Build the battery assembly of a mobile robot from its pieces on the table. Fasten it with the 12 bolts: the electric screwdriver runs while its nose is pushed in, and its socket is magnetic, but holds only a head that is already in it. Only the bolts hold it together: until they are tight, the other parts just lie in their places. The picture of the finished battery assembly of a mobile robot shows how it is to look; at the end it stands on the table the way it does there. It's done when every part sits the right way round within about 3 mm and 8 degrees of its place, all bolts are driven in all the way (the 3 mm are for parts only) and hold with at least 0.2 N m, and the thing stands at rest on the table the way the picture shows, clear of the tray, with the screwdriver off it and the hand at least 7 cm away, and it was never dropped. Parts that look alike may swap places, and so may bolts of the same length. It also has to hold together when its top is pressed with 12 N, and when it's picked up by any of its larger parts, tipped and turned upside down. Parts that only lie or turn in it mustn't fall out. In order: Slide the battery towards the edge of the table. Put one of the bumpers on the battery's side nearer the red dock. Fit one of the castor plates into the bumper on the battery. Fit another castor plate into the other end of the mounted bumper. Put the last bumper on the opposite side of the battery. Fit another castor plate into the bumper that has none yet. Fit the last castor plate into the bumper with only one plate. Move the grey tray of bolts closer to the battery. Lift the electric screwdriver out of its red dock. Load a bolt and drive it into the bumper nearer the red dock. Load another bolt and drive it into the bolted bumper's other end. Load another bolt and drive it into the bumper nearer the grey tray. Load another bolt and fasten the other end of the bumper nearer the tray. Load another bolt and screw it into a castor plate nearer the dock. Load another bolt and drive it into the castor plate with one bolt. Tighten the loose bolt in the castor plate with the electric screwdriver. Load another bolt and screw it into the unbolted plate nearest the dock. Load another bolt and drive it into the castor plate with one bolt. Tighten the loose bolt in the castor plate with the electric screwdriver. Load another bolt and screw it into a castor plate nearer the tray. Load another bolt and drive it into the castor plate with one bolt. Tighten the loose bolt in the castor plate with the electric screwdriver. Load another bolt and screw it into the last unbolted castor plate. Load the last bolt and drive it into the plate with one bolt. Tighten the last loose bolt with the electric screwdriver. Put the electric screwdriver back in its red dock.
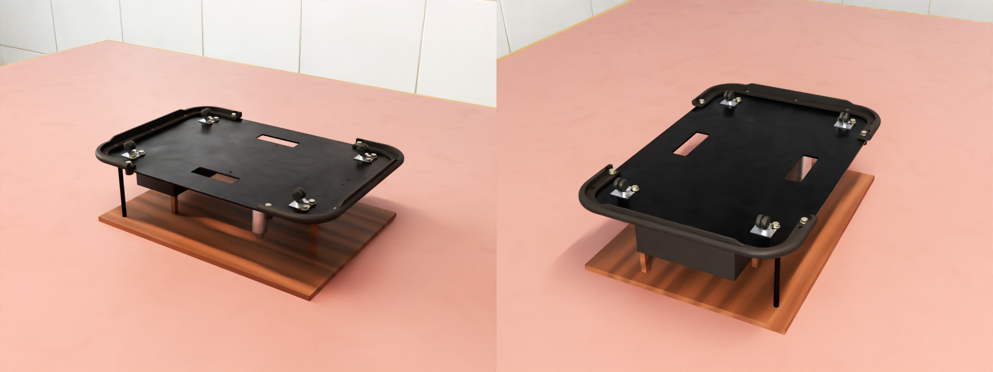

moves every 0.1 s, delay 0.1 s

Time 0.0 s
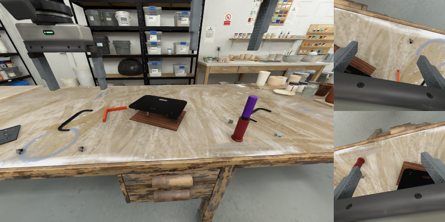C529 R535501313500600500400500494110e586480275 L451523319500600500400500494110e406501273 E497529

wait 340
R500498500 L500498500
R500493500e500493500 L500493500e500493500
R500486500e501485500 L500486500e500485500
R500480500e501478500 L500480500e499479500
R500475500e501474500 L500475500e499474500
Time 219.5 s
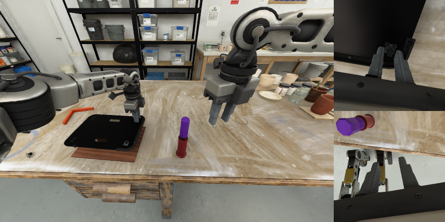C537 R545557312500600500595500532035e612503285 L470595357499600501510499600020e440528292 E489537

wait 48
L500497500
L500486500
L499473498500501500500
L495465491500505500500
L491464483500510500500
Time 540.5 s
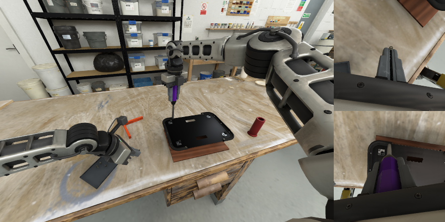C535 R515570372500600500582500558029e563510319 L480599319545581538567497426002e397543257 E480535

L516495502506511498500
L510497502504508499500e503498504
hold
L501500501
hold
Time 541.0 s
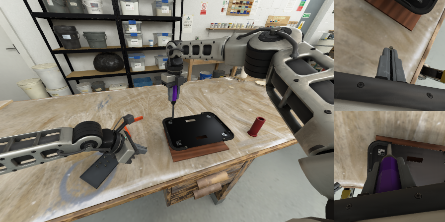C535 R515569372500600500582500558029e563510319 L485597319551578537558500418002e398543259 E480535

hold
hold
hold
R500504500
hold
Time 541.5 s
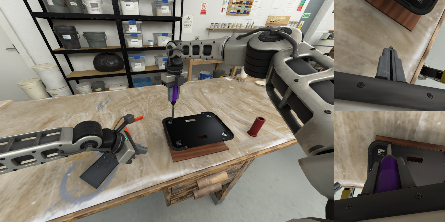C535 R515569372500600500582500558029e563510319 L485597319551578537558500418002e398543259 E480535

R500505500
hold
hold
hold
hold
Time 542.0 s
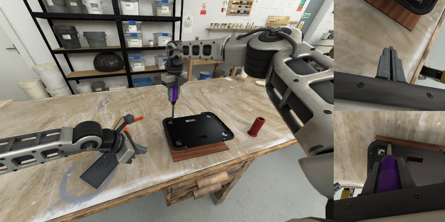C535 R515570372500600500582500558029e563510319 L485597319551578537558500418002e398543259 E480535

hold
hold
hold
hold
hold
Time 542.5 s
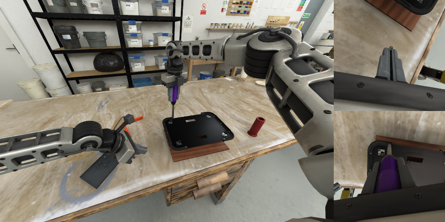C535 R515570372500600500582500558029e563510319 L485597319551578537558500418002e398543259 E480535

hold
hold
hold
hold
hold
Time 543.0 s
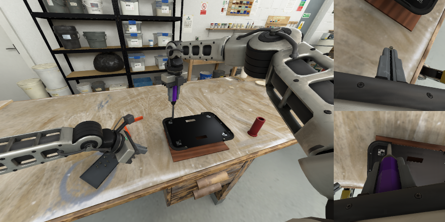C535 R515570372500600500582500558029e563510319 L485597319551578537558500418002e398543259 E480535

hold
hold
hold
hold
hold
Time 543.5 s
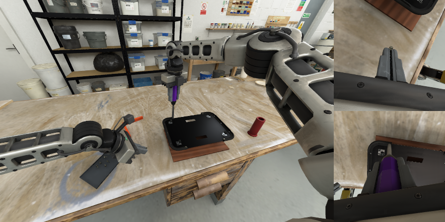C535 R515570372500600500582500558029e563510319 L485597319551578537558500418002e398543259 E480535

hold
hold
hold
hold
hold
